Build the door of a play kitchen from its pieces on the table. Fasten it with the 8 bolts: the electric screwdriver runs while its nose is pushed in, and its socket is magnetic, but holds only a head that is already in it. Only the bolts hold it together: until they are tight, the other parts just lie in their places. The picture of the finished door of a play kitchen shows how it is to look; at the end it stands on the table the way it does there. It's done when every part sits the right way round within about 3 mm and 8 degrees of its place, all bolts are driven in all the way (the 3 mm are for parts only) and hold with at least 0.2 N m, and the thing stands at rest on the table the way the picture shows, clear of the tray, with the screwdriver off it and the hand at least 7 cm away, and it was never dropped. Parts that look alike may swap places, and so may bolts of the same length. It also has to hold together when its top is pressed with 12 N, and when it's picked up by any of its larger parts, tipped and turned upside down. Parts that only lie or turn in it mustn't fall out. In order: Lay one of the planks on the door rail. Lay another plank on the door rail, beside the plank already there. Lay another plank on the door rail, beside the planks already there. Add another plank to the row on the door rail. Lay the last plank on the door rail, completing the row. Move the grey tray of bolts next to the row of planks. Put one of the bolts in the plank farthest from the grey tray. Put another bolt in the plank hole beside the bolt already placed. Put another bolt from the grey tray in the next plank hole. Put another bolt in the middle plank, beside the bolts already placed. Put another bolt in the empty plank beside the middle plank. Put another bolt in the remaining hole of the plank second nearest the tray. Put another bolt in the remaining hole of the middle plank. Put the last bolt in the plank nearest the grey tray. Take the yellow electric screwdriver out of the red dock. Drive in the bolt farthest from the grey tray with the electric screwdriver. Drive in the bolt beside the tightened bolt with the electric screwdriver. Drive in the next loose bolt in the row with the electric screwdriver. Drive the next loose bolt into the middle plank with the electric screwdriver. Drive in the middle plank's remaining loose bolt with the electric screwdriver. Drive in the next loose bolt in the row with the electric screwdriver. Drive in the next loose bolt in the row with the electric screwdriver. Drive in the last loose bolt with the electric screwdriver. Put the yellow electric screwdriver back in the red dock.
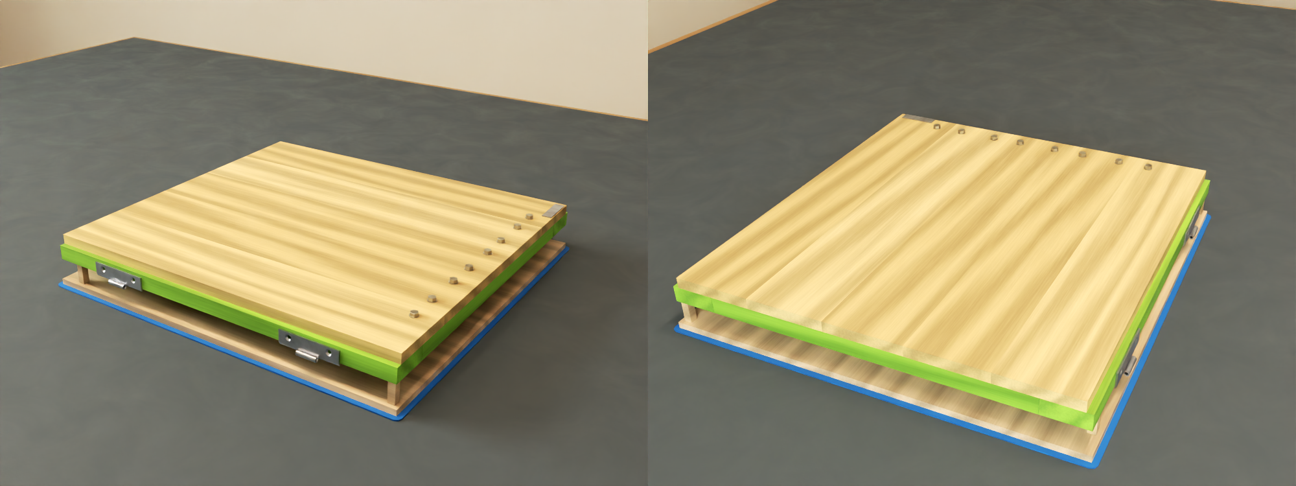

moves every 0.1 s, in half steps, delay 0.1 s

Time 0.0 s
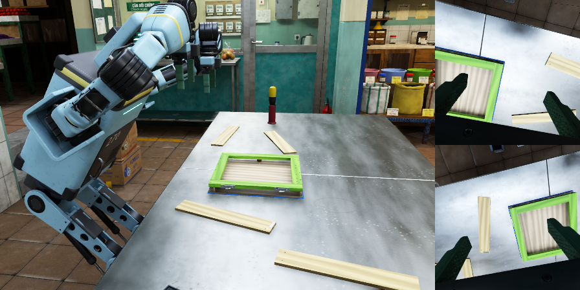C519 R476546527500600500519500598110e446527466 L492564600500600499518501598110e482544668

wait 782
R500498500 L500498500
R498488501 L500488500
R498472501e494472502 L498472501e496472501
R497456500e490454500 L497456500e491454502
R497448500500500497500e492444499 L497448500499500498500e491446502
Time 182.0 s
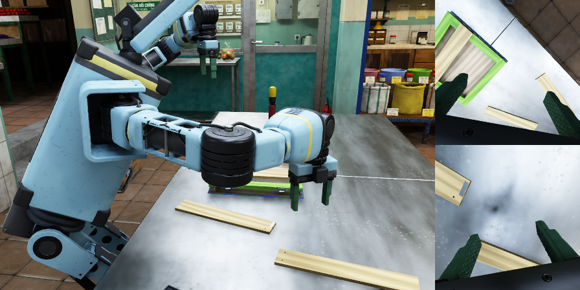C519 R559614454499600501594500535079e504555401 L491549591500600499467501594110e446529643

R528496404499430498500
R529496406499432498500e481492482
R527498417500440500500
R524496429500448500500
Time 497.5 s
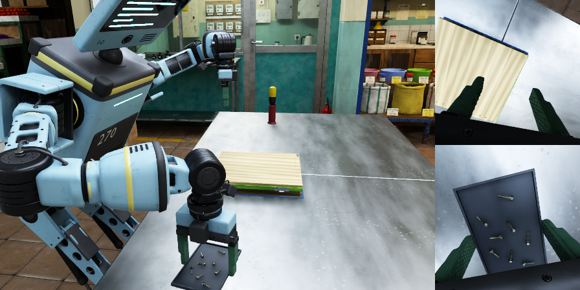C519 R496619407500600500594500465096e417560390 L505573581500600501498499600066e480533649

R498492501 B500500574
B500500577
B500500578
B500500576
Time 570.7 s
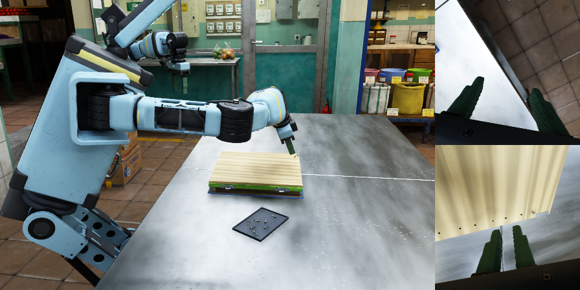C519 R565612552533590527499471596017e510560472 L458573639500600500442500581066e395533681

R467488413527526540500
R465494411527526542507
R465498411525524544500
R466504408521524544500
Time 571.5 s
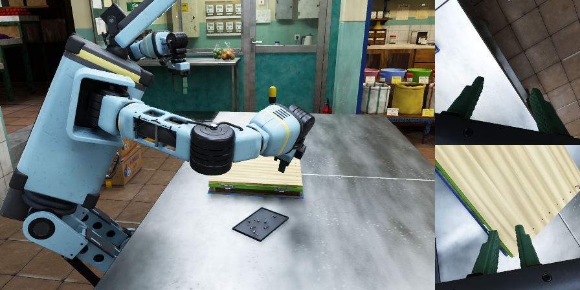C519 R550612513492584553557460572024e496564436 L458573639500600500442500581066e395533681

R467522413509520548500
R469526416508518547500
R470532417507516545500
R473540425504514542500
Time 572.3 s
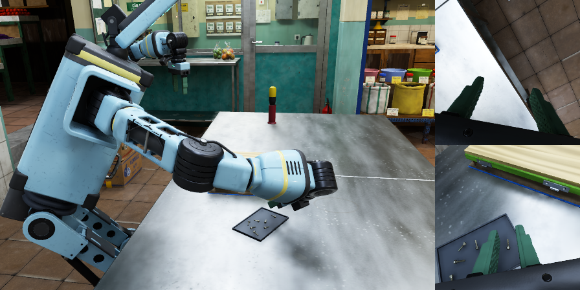C519 R539627482461565565585498553024e489570427 L458573639500600500442500581066e395533681

R499524496
R499514498
hold
R500502500
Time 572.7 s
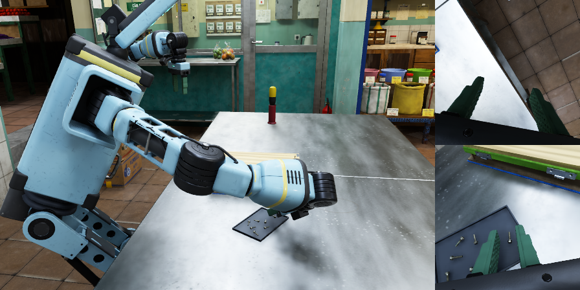C519 R539631481460564566585500552024e489573429 L458573639500600500442500581066e395533681

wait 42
R500500500498500501490
R500502500498504501500
R500504500499510498500
R500508500499510498500
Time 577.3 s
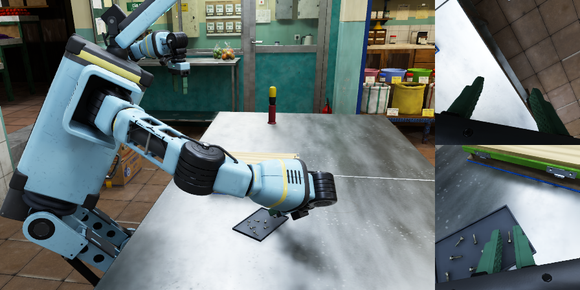C519 R539632481460564566586501551014e489573429 L458573639500600500442500581066e395533681

R500508500500506500500
R501510502500504500500
R500510500
R500508500
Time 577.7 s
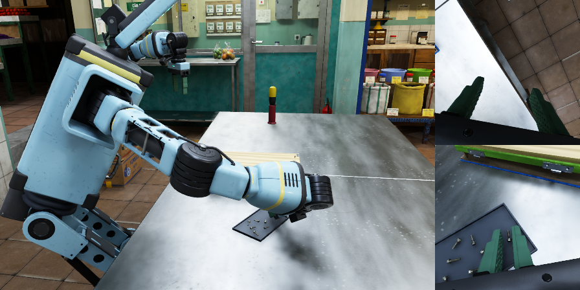C519 R539633481464565567589500547014e487573427 L458573639500600500442500581066e395533681

R500504500
R500504500
hold
R500500500
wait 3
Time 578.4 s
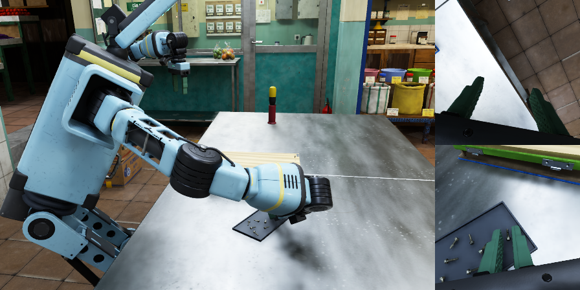C519 R539634481465565567589500546014e487573427 L458573639500600500442500581066e395533681

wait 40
R500500500500500500486
hold
hold
hold
hold
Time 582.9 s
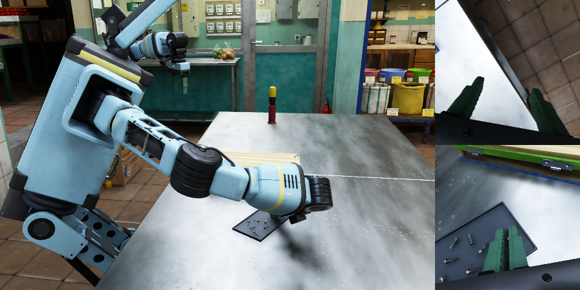C519 R539634481465565567589500546006e487573427 L458573639500600500442500581066e395533681

R500496500
R500490503
R502478506499498496500
R505470514500496490500
R510460530498494481500
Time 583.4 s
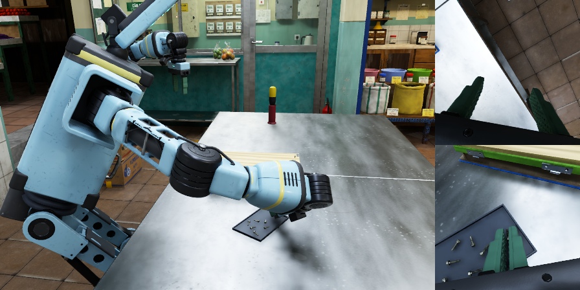C519 R539632482465565567588499547006e487572426 L458573639500600500442499581066e395533681

R516456548497490472500
R524454565497486462500
R529458576495484454500
R531462581493482450500
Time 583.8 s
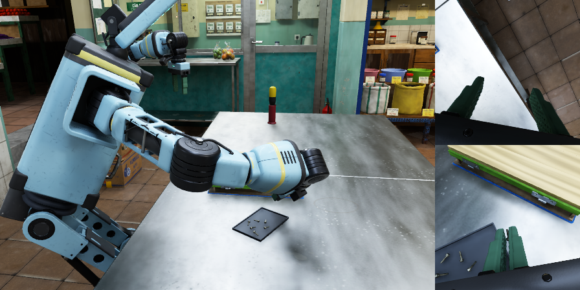C519 R542623491474573564583483554006e488568425 L458573639500600500442499581066e395533681

R531464584488478451500
R533468587485476451500
R535474589485476451500
R535480589484474452500e540486553
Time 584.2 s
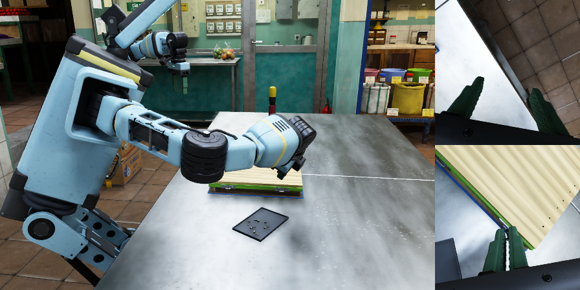C519 R549615510494584555561460568006e493566431 L458573639500600500442499581066e395533681

R536486588479474453500
R536490588475474454500
R533494587473472455500
R535498589469470456500
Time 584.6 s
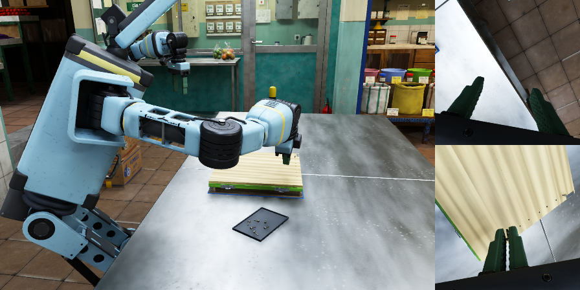C519 R557612530515589542530455584006e502564445 L458573639500600501442499581066e395533681

R536504588466472458500
R536512588465472461500
R534518582465474464500
R531524574466476468500
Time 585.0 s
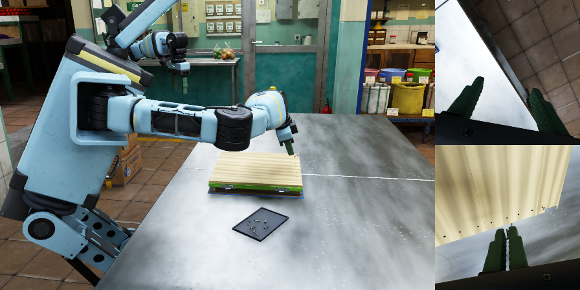C519 R564612549536589527497473596006e509561466 L458573639500600501442499581066e395533681

R525530564471480474500
R518532544478486481500
R512532526484492489500
R506524511
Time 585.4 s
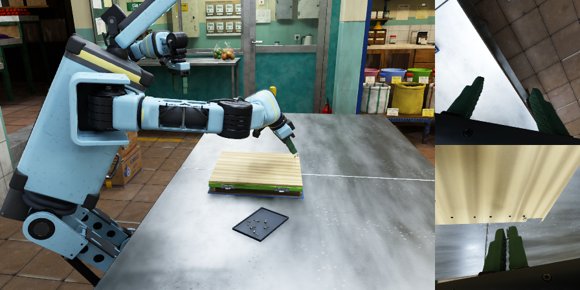C519 R570618564551585514479496598006e510562486 L458573639500600500442499581066e395533681

R501516502
R499508498500500500500
hold
hold
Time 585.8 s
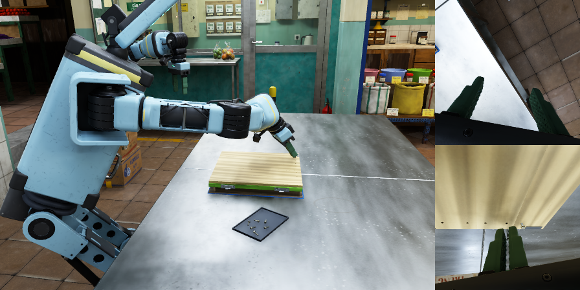C519 R571621565552584512477500597006e510563489 L458573639500600500442499581066e395533681

hold
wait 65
R500502500
R500504500
R498506501
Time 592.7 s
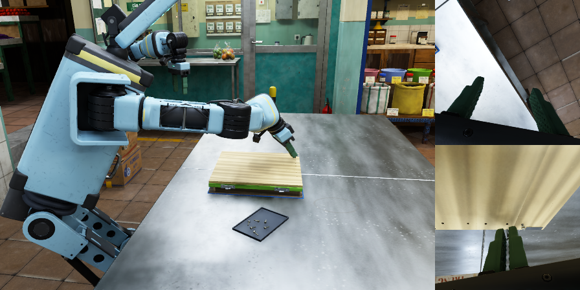C519 R571622565552584512478500597006e510563489 L458573639500600500442500581066e395533681

R500506503
R501506502
R500506500
hold
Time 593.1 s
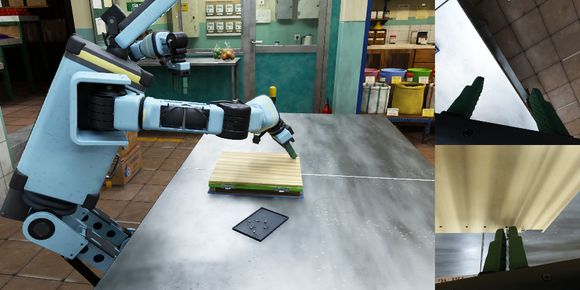C519 R571623565552584512478500597006e510564490 L458573639500600500442500581066e395533681

R500502500
R500504500
hold
R500504500
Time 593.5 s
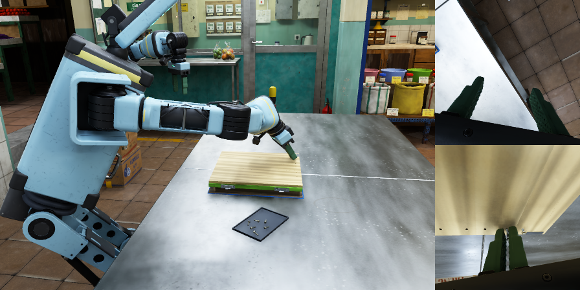C519 R570624565552584512478500597006e510565490 L458573639500600500442500581066e395533681

hold
R500502500
R500502500
hold
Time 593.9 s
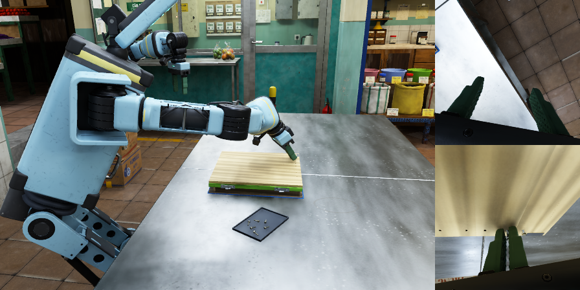C519 R570624565552584512478500597006e510565490 L458573639500600500442500581066e395533681

hold
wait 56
R500500500500500500514
R500500500500500500507
hold
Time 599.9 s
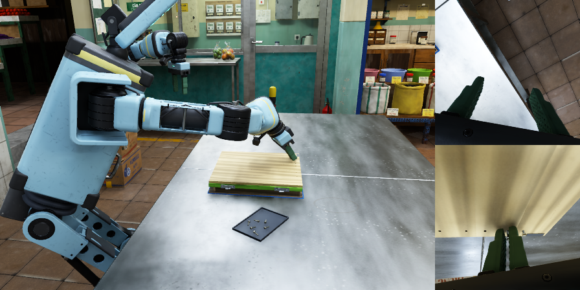C519 R570624565552584512478500597013e510565490 L458573639500600500442500581066e395533681

hold
hold
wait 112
R500498500
R500494500
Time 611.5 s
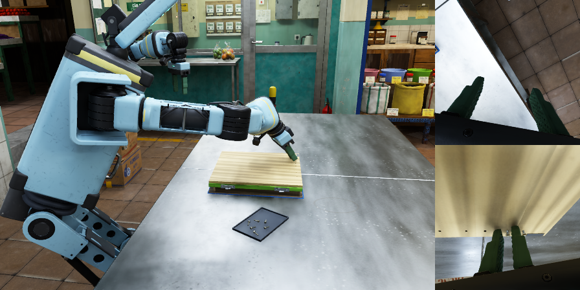C519 R570624565552584512478500597013e510565490 L458573639500600500442500581066e395533681

R498486497501500502504
R496478491504502505500
R489470478509504508500
R478466461514508515500
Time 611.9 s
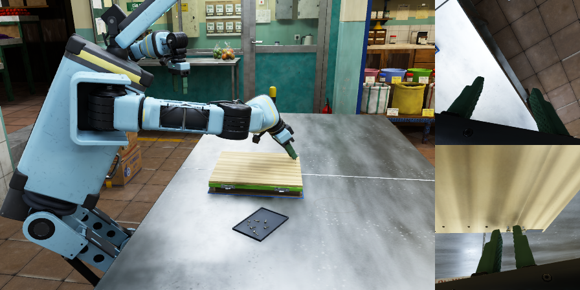C519 R570622564551585513478498598017e510564488 L458573639500600500442500581066e395533681

R471466442520512523500
R465468427526516531500
R459474416527520535504
R456480415526520538500
